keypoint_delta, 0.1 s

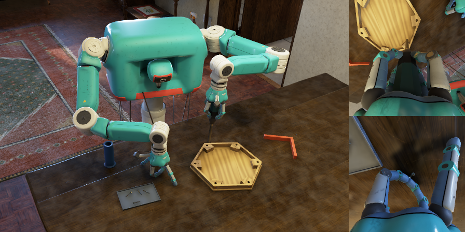R -22 1099 1121, 0 100 -1, 63 0 78, 0, tips 0 -5 110, 89 0 115, 0 6 110, -86 0 116. L 189 865 1229, -4 100 0, -78 -3 -62, 26, tips 0 20 122, 20 0 122, 0 -20 122, -20 0 122. Base. Camera 1104, 2 58 81, 100 -4 0

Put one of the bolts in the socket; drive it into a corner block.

R499479498500501500499501500t500504497i495500503m500493494r505500503 L493507485462486498433496483t500474483i460494466m498542465r542494462 B500500500
